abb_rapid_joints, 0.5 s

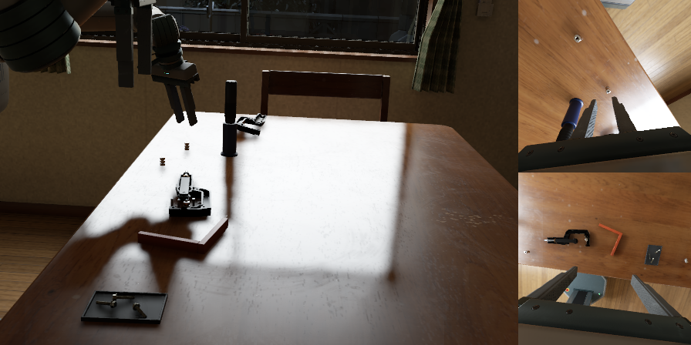R joints 96 38 -63 116 -71 115 -96, 489 -184 308, 0 0 -100, 0 -100 0, 128. L joints 87 63 -92 133 -109 100 -54, 489 379 94, 19 29 -94, -84 54 0, 36. Torso joints 608. Base. Camera 748 -1251 490, -3 95 -31, 100 5 4
T_ROB_R: MoveAbsJ [96.2,37.9,-62.8,116.2,-70.6,115.0,-96.1], vmax, fine, tool0;
T_ROB_R: g_MoveTo 128.0;
T_ROB_L: MoveAbsJ [87.4,63.5,-91.5,132.9,-109.4,99.6,-54.4], vmax, fine, tool0;
T_ROB_L: g_MoveTo 35.7;
Set_torso [608.1];
Set_base [0.0,0.0,0.0];

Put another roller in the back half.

T_ROB_R: MoveAbsJ [97.1,37.6,-62.6,115.4,-69.7,115.6,-96.1], vmax, fine, tool0;
T_ROB_L: MoveAbsJ [86.0,64.6,-97.8,133.8,-117.9,98.0,-51.5], vmax, fine, tool0;
T_ROB_L: g_MoveTo 36.2;
Set_torso [598.6];
